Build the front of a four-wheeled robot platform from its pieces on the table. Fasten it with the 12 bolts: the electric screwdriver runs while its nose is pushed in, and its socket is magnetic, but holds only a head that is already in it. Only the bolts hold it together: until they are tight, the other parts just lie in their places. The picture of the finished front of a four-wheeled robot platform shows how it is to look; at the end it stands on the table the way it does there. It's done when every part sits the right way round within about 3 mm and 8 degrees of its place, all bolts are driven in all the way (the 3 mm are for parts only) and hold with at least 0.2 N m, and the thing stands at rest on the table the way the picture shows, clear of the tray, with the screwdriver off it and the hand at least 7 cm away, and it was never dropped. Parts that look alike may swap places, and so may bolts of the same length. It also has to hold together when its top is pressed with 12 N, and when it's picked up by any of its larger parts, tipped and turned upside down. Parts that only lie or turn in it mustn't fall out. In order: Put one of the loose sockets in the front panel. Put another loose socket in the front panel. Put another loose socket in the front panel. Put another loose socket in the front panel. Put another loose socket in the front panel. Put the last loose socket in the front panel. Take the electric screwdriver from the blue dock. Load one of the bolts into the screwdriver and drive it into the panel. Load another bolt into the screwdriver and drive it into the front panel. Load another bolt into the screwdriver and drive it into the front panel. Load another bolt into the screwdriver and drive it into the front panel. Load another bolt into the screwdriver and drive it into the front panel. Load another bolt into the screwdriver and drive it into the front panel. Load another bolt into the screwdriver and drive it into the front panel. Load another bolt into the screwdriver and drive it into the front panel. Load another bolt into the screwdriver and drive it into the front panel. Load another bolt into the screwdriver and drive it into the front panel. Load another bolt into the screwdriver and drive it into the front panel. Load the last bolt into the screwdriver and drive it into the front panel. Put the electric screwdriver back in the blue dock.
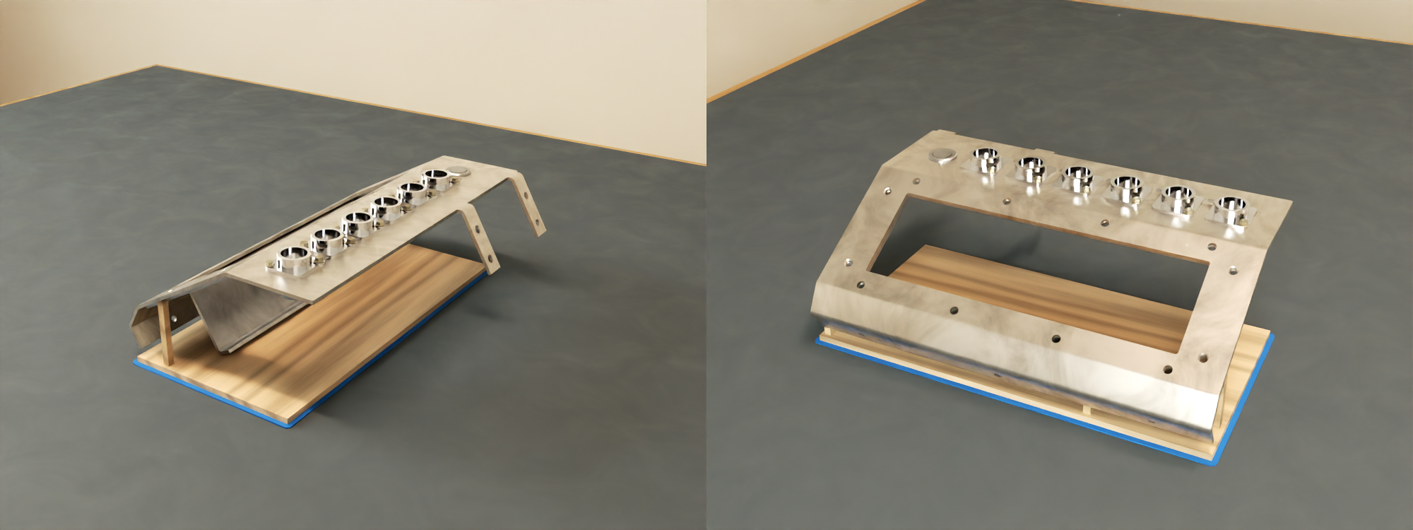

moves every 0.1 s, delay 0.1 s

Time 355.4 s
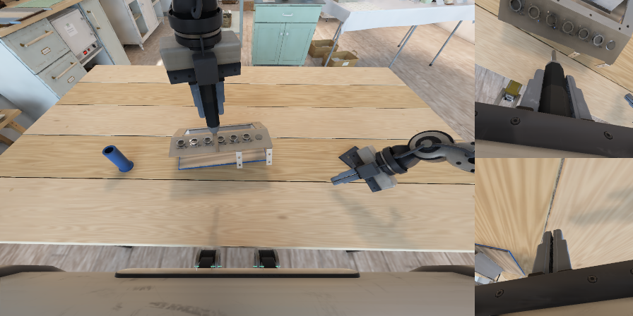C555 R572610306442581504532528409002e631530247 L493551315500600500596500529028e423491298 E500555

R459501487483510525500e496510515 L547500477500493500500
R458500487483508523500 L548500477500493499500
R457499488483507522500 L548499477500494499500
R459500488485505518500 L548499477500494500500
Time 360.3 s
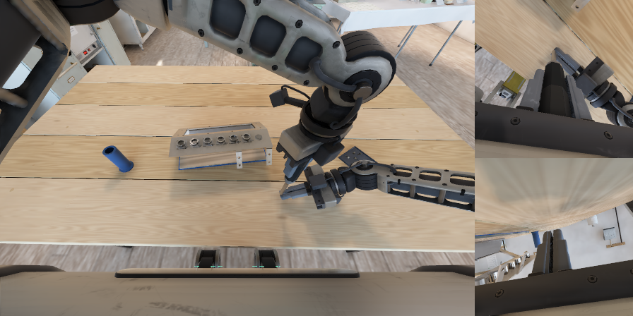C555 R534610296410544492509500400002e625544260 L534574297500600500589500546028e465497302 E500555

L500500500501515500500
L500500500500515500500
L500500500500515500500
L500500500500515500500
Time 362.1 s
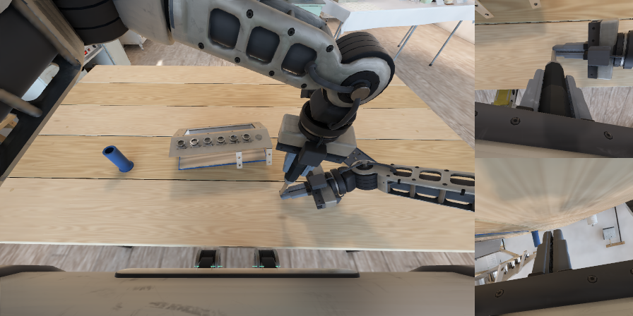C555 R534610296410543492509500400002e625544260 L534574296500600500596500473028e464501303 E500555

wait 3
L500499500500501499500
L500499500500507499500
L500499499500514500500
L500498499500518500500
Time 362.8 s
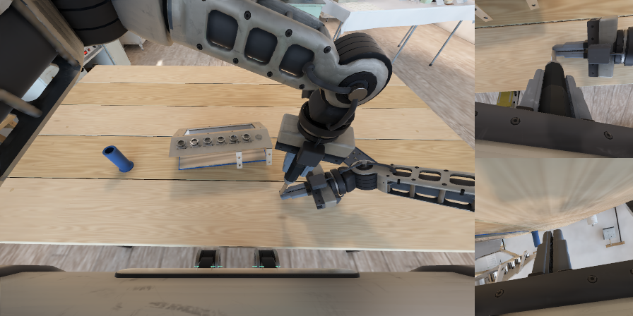C555 R534610296410543492509500400002e625544260 L534574296500600500594500467028e464501304 E500555

L500499500500519500500
L500499500500519500500
L500499500500517500500
L500499500500511500500
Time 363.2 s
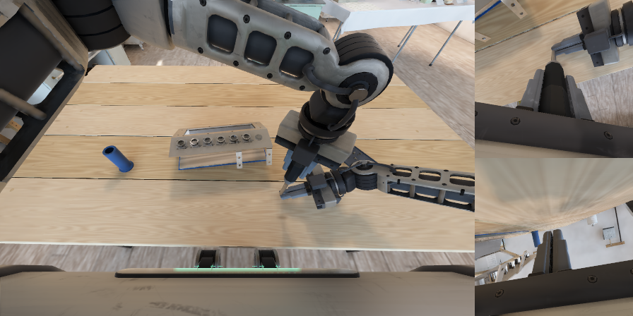C555 R534610296410543492509500400002e625544260 L534574296500600500580500440028e464503304 E500555

hold
hold
hold
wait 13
R500501500500500500515
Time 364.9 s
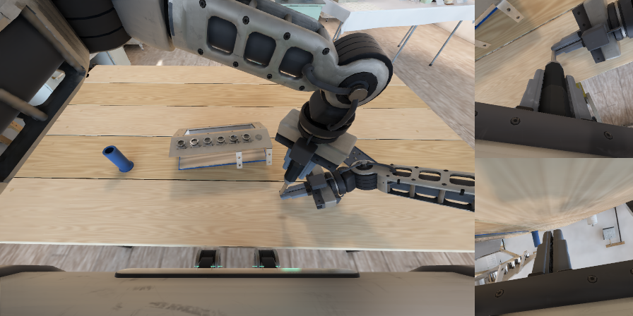C555 R534610296410543492509500400002e625544260 L534574296500600500578500437028e464503304 E500555

R500501500500500500512
R500500500
hold
R505499500 L500497500
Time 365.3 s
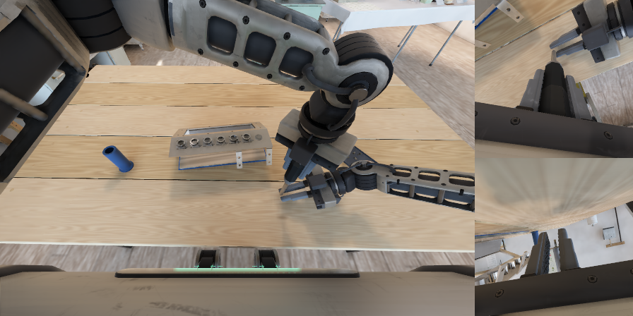C555 R534611296410543492509500400014e625544260 L534574296500600500578500437028e463503304 E500555

R514499501 L500492500
R523500503500500499495 L500486500500499500500
R531500505499500498500 L500480500500497500500
R537499510498501494500 L500474500500495500500
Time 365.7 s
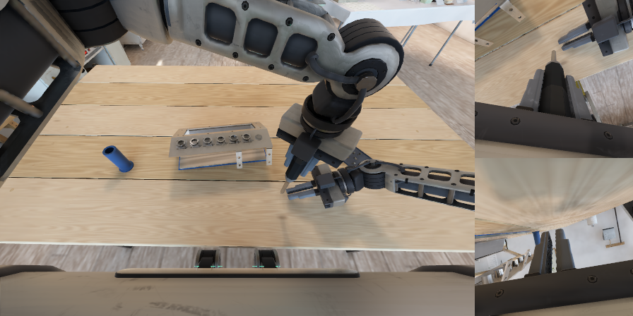C555 R541610297411544492509500400007e626542258 L534570296500600500578500438028e463502304 E500555

R542498515495503487500e506481495 L500466501500493500500
R545497519493505481500 L494462503500491500500
R548497524492507476500 L483461508500488500500
R549498526491509473500 L471468512500485500500
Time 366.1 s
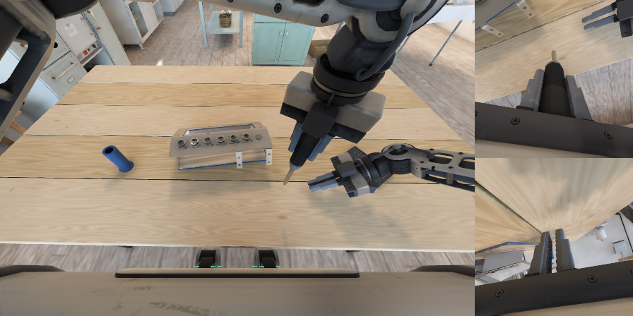C555 R559609304422561492503491400007e628535255 L532556297500600500585500447028e461495302 E500555

R549497527492511472500 L460482516500484500500
R549497526493512472500 L453495519500485500500
R548497524494512471500 L452500521499486500500
R548496524495513471500 L453500521499486500500
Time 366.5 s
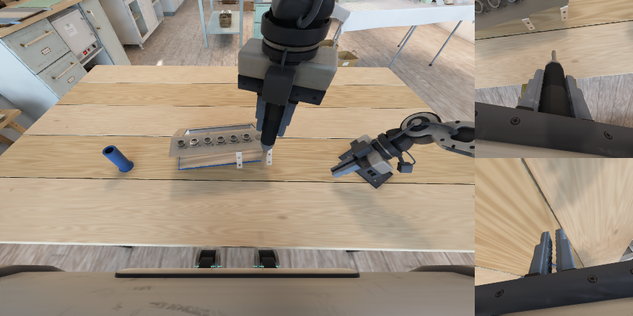C555 R581608315451587494481483403007e629530256 L514550305501600500595499468028e444491302 E500555

R549494525497513472500 L452500521500486501500
R549493524498513474500e495493516 L452500521501486501500
R546494522499511477500 L452500521500486500500
R540498520500509481500 L452500520500487500500
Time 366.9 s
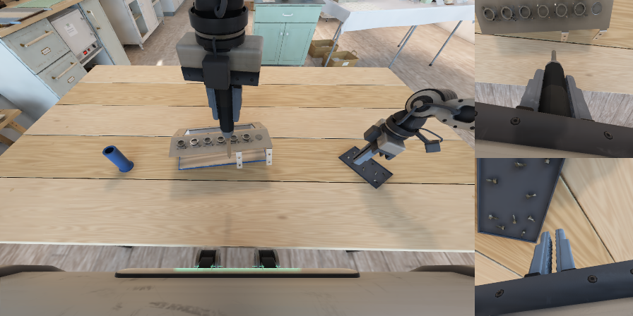C555 R602605326487599496457491410007e627528261 L494550314501600501599500488028e425493299 E500555

R530506516501506486500 L452501520500488501500
R520513511501503492500 L455501520500489501500e469504484
R509517505 L459500518500490500500
R502515501500500499500 L465499515500492500500
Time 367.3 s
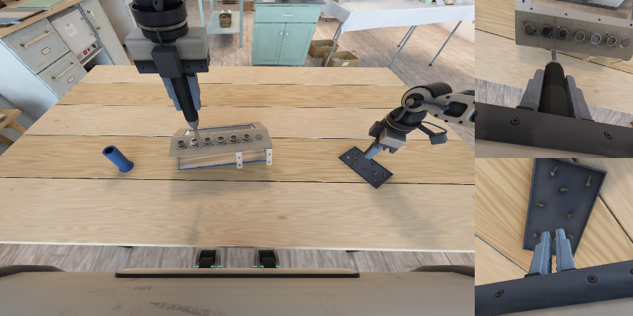C555 R613608332504600497449500414007e625528266 L474551322500600500600500506028e409495293 E500555

R499508500 L473499512500495500500
L482502508500497500500
L491507504
L497508501
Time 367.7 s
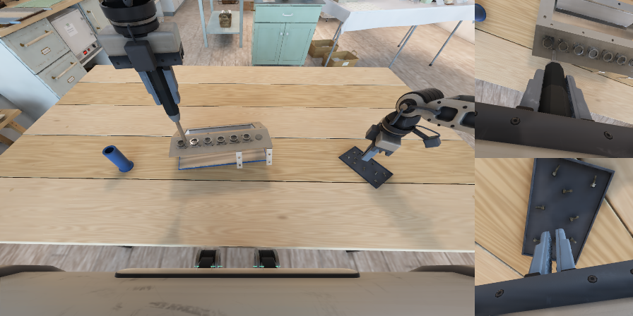C555 R613611332505600497449500414007e624530268 L463551327501600500599499513028e402497288 E500555

L499506500
L499502499
L499501499
hold
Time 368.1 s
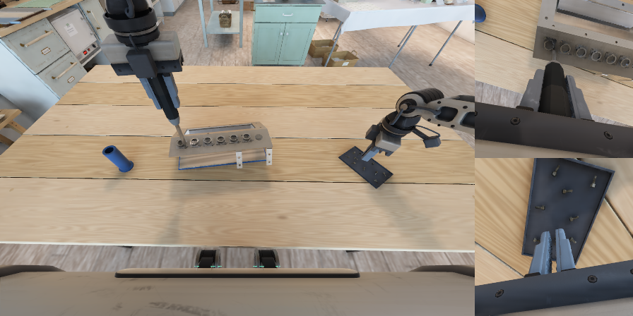C555 R613611332505600497449500414007e624530268 L463554326501600500599499513028e401499288 E500555

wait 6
L500500500
L500501499
L500501499
L500501500
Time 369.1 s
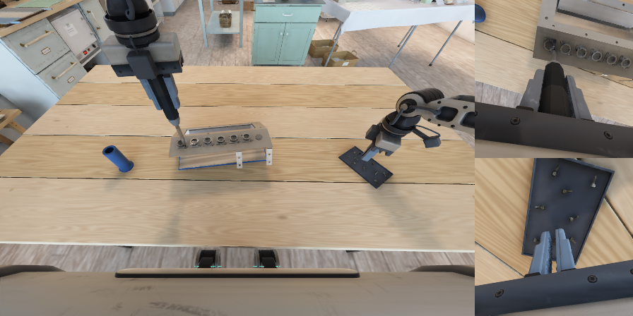C555 R613611332504600497449500414007e624530268 L463555326501600500599499513028e401499288 E500555

L500502500
L500503499
hold
hold
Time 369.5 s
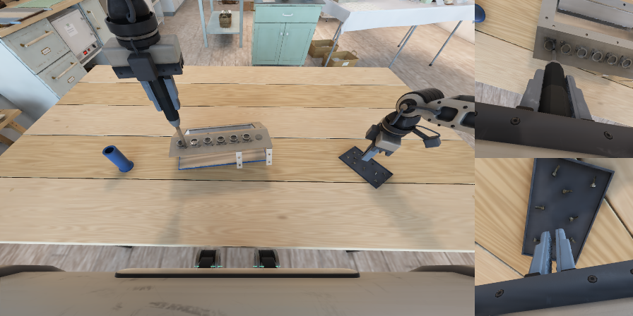C555 R613611332504600497449500414007e624530268 L463555326501600501599499513028e401499288 E500555

hold
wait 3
L499500500
L499497500
hold
